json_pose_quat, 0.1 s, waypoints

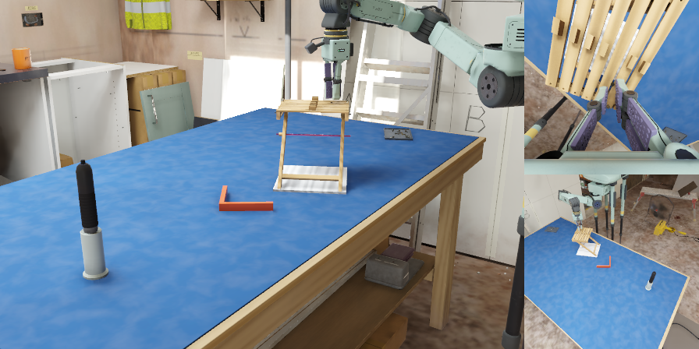R 647 138 235, -1 0 -100, 77 -63 -1, 12. Base. Camera -122 1554 529, 56 -77 -32, -81 -58 -1
{"arm": {"position": [0.647, 0.138, 0.235], "rotation": [0.003, -0.904, -0.428, 0.004], "gripper": 0.012}, "base": [0.000, 0.000, 0.000]}

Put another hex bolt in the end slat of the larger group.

{"arm": {"position": [0.650, 0.137, 0.234], "rotation": [0.000, -0.777, -0.630, 0.004]}}
